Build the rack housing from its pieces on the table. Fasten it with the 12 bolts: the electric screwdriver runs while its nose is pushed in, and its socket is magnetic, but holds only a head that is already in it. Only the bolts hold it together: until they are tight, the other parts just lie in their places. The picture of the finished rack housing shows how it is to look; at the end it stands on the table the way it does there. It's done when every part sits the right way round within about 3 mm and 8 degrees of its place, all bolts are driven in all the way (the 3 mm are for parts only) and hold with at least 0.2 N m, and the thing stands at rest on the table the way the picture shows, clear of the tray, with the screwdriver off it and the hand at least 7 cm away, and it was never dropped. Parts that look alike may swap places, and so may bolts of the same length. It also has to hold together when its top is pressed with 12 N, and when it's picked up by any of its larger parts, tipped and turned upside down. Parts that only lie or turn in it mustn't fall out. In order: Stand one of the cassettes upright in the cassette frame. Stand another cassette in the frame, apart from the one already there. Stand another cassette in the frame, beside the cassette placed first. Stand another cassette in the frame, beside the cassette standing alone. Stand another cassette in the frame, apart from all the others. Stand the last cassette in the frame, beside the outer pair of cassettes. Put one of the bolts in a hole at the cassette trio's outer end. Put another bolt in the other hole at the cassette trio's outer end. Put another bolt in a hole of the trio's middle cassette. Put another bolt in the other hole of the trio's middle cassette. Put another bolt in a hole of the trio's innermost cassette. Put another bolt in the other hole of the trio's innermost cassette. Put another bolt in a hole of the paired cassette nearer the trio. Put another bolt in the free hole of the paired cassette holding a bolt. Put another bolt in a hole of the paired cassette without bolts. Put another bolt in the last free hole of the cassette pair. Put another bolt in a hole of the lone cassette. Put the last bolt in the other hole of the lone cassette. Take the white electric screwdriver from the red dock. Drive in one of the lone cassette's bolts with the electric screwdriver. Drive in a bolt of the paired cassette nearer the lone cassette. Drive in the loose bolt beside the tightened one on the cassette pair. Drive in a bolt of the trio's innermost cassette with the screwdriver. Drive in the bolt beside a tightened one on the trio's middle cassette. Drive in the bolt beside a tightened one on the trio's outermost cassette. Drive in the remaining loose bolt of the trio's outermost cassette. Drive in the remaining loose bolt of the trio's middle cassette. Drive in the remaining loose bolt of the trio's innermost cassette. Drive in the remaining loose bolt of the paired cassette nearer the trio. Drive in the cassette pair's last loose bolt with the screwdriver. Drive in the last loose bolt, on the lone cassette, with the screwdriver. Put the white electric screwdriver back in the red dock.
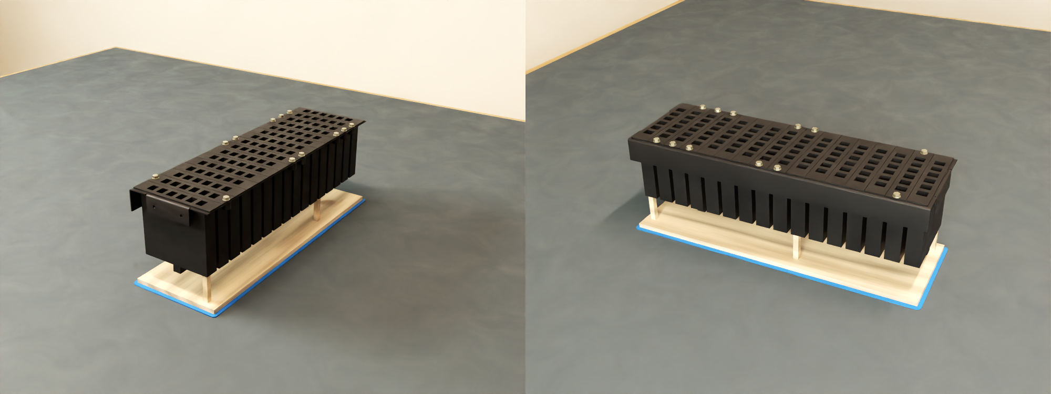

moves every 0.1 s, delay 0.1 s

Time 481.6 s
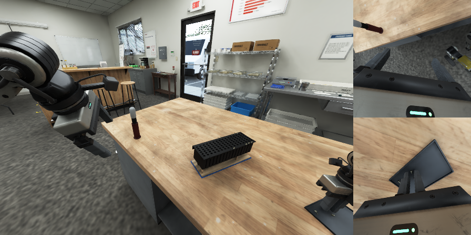C527 R632619307498600497598501478012e625541240 L451551321510591540530536412108e382533281

R500504500 Le501503502
R500502501e499497503
R499504499500500500488 Le501505502
Re500498501
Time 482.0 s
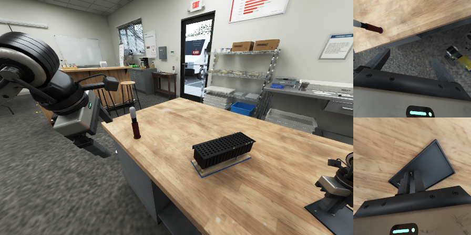C527 R632620307498600497598501478012e625542240 L451551321510591540530536412108e383533281

Le501504502
R500502500
hold
hold
